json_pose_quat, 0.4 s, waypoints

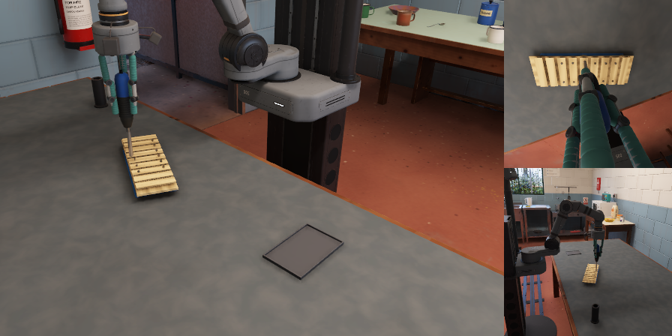R 543 -54 181, 0 0 -100, 32 -95 0, 34. Base. Camera 1081 915 612, -62 -61 -49, -71 71 1
{"arm": {"position": [0.543, -0.054, 0.181], "rotation": [0.001, 0.987, 0.163, 0.001], "gripper": 0.034}, "base": [0.000, 0.000, 0.000]}

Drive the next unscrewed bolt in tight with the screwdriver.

{"arm": {"position": [0.538, -0.051, 0.184], "rotation": [-0.002, 0.953, 0.304, -0.001], "gripper": 0.020}}
